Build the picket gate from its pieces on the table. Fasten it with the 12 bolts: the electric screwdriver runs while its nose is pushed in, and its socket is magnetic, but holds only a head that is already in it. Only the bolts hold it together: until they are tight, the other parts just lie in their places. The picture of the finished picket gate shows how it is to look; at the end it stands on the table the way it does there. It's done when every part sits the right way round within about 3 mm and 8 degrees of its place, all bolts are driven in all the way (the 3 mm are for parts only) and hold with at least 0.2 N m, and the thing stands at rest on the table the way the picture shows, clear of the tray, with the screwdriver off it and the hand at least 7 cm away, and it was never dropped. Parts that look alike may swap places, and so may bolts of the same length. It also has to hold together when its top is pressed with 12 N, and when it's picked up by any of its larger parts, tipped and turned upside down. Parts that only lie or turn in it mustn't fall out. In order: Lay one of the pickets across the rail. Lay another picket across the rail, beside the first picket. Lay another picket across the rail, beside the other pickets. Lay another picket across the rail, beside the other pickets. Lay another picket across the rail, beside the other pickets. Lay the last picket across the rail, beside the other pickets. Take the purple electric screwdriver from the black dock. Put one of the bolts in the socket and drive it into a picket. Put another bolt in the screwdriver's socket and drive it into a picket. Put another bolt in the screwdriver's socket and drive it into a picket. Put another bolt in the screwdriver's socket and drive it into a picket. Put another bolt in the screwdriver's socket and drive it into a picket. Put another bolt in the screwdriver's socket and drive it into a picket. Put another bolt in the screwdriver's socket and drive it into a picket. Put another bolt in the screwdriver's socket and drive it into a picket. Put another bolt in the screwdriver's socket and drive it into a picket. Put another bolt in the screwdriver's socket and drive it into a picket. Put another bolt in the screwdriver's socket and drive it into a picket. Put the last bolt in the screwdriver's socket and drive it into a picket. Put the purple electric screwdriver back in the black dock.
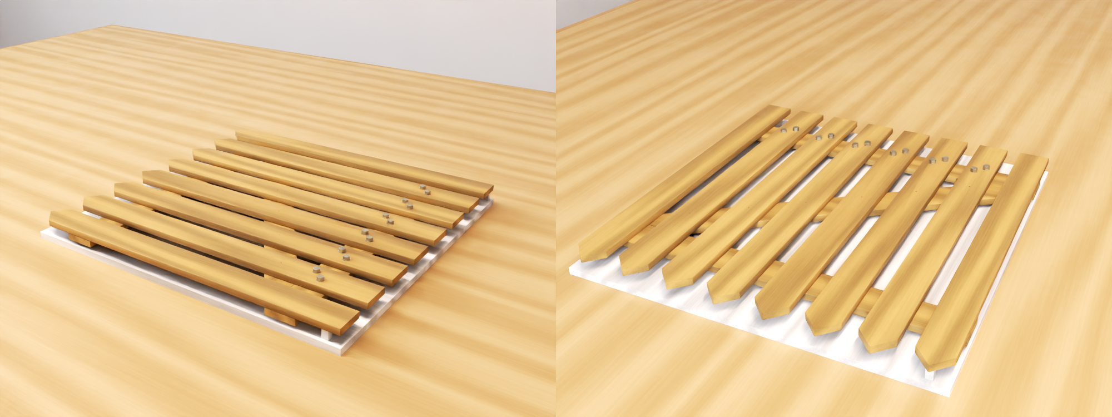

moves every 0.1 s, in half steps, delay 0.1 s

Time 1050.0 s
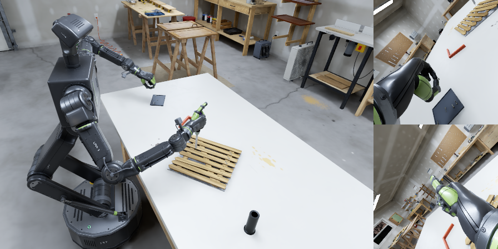C536 R519663503491489599598484507000t568594579i522536567m506532558r489529555l473536568e432697429 L450699620535594501412532535000t518461606i519448607m507456569r490459561l478460556e342637648

R528528440498510499500 L505478465498500537500
R524526445498510499500 L505478468499502536500
R522522451500510500500 L504480473500504531500
R515514463500508500500 L502486481501502524500
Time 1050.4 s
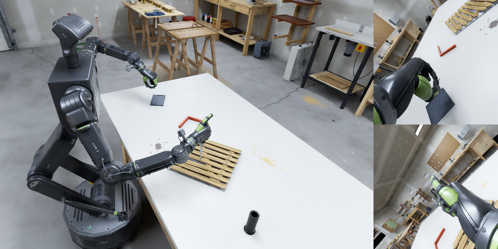C536 R526670490499489599599484499000t568594579i522536567m506532558r489529555l473536568e430699430 L450694612506600500407506536000t519461606i519448607m507456569r490459561l478460556e355640651

R508508478 L500490487500502516500
R502502491
R500498497
hold
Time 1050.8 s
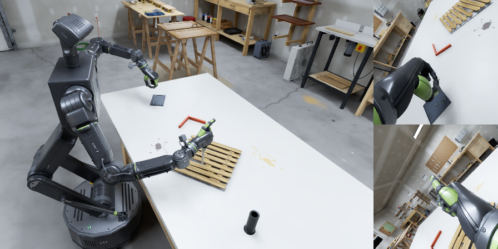C536 R528672487501488599599484497000t568594579i522536567m506532558r489529555l473536568e430699430 L450693611499600500407499537000t519461606i519448607m507456569r490459561l478460556e359640651

hold
Li500501500
B501495504
B502484513
Lt499498499 B505470525
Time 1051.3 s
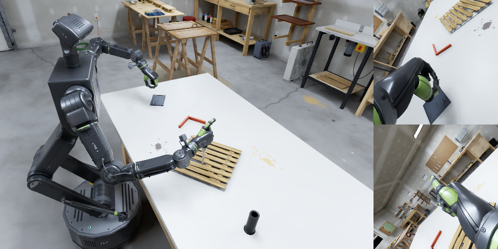C536 R528671487500489599599484498000t568594579i522536567m506532558r489529555l473536568e431699430 L450694611499600499407500536000t518461606i519448608m507456569r490459561l478460556e359640651

B507458535
B509448542
Lt500498499 B510443546
B510443548
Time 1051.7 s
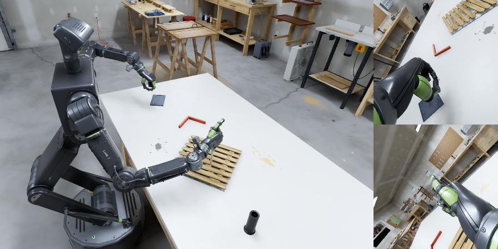C536 R539672486489488599598484509000t568594579i522536567m506532558r489529555l473536568e446699421 L448693601499600500404499526000t517461606i519448608m507456569r490459561l478460556e353641634

R496496505497500500500 B509446545
B508453539
B506464530
B504478519
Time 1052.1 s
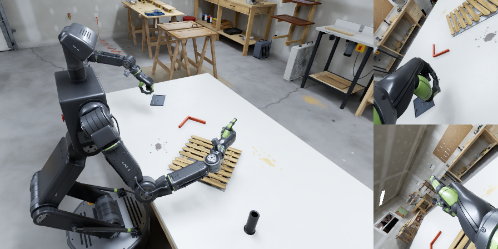C536 R551672487477489597596484521000t568594579i522536567m506532558r489529555l473536568e467699410 L446693589499600500401499514000t517460606i519448608m507456569r490459561l478460556e347640609

B502491507
hold
hold
hold
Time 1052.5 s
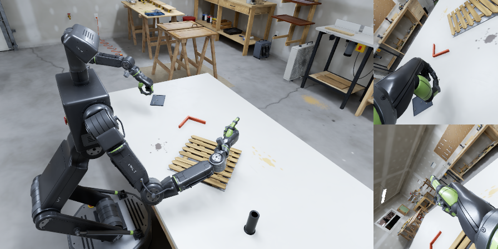C536 R552671489475489596596484524000t568594579i522536567m506532558r489529555l473536568e473699408 L445694589499600499401499511000t517460606i519448608m507456569r490459561l478460556e346640603

hold
hold
Lt501498499
hold
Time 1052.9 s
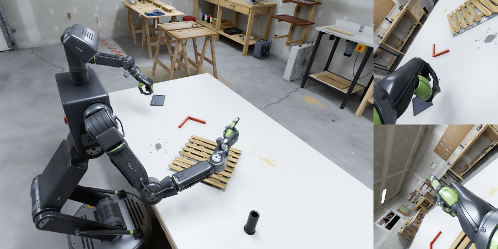C536 R553672488475489596596484523000t568594579i522536567m506532558r489529555l473536568e473699408 L446694588499600500401499512000t517460606i519448608m507456569r490459561l478460556e347640603

hold
hold
hold
hold
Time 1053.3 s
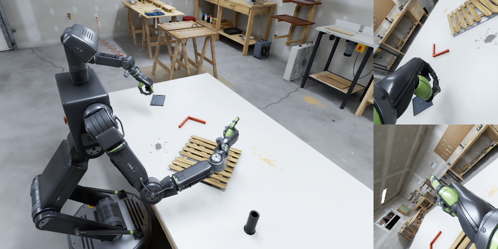C536 R553672488475489596596484523000t568594579i522536567m506532558r489529555l473536568e473699408 L445694588499600500401499512000t518460606i519448608m507456569r490459561l478460556e347640603

R500504497
R498510496
R498514496
R498516496
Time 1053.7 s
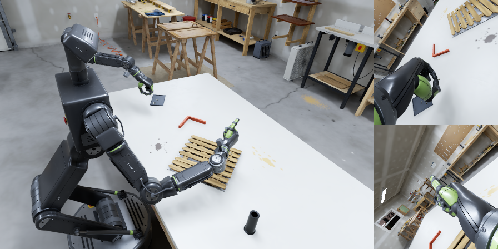C536 R553673488475489596596484523000t568594579i522536567m506532558r489529555l473536568e473699408 L446694588499600500401499512000t518460606i519448608m507456569r490459561l478460556e347640603

R498512496
R498504499
R498500499
R498502499
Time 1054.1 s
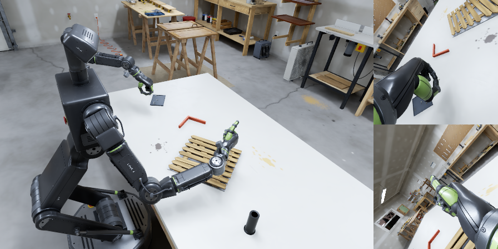C536 R553676488475489596596484523000t568594579i522536567m506532558r489529555l473536568e472700409 L445694588499600500401499512000t518460606i519448608m507456569r490459561l478460556e347640603

hold
hold
R498498499
hold
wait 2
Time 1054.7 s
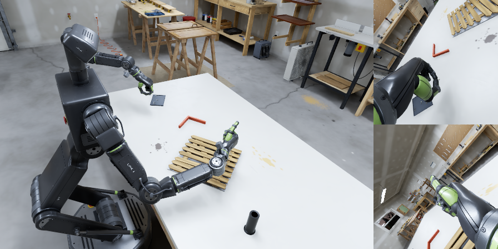C536 R553677488475489596596484523000t568594579i522536567m506532558r489529555l473536568e472700410 L445694588499600500401499512000t518460606i519448608m507456569r490459561l478460556e347640603

Li500502499
hold
hold
hold
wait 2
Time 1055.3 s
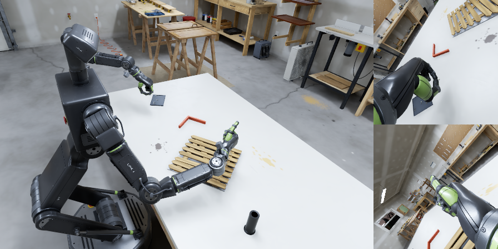C536 R553677488475489596596484523000t568594579i522536567m506532558r489529555l473536568e472700410 L445694588499600500401499512000t518461606i519448608m507456569r490459561l478460556e347640603

hold
hold
hold
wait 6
R500500500
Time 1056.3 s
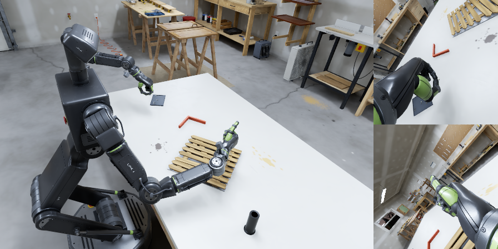C536 R553677488475489596596484523000t568594579i522536567m506532558r489529555l473536568e472700410 L445694588499600500401499512000t518461606i519448608m507456569r490459561l478460556e347640603

R499502502
hold
hold
Lt500499500
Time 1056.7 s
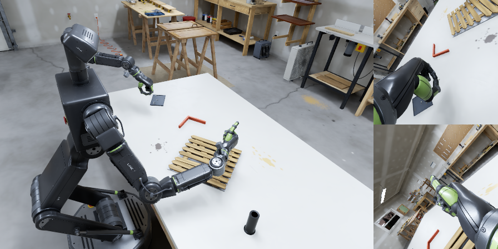C536 R553677488475489596596484523000t568594579i522536567m506532558r489529555l473536568e472701410 L446694588499600500401499512000t518461606i519448608m507456569r490459561l478460556e347640603

hold
hold
Lt500498499
hold
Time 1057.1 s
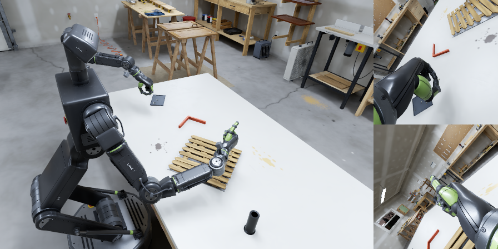C536 R553677488475489596596484523000t568594579i522536567m506532558r489529555l473536568e472701410 L445694588499600500401499512000t518461606i519448608m507456569r490459561l478460556e347640603

hold
hold
hold
hold
hold
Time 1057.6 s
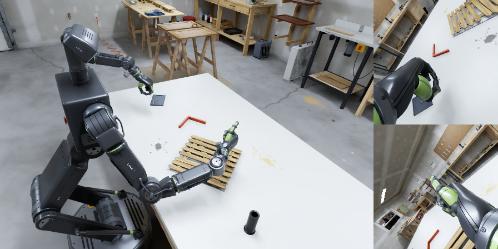C536 R553677488475489596596484523000t568594579i522536567m506532558r489529555l473536568e472701410 L445694588499600500401499512000t518461606i519448608m507456569r490459561l478460556e347640603

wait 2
R500500497
R500504497
R500506497
R498504499
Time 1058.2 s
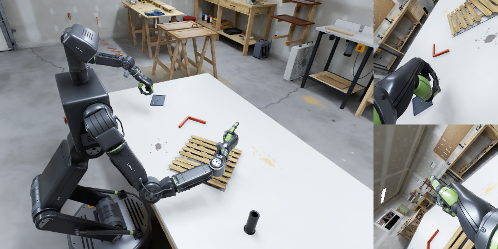C536 R553678488475489596596484523000t568594579i522536567m506532558r489529555l473536568e472701410 L445694588499600500401499512000t518461606i519448608m507456569r490459561l478460556e347640603

R497500500
R496498502
R497498500
hold
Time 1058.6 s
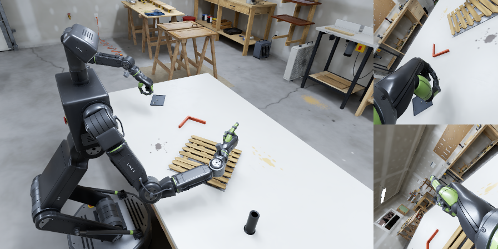C536 R553679488475489596596484523000t567594579i522536567m506532558r489529555l473536568e471701411 L446694588499600500401499512000t518461606i519448608m507456569r490459561l478460556e347640603

hold
R498498499
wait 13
Li500501499
R498502499
R500506497
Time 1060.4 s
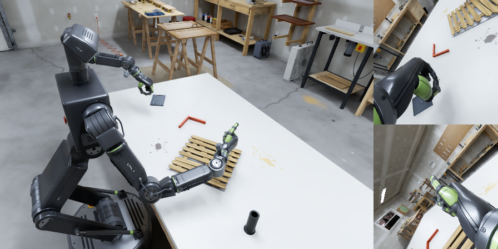C536 R553679488475489596596484523000t567594579i522536567m506532558r489529555l473536568e471701411 L445694588499600500401499512000t518460606i519448608m507456569r490459561l478460556e347640603

R500508497
R498508499
R498498499
R501496498
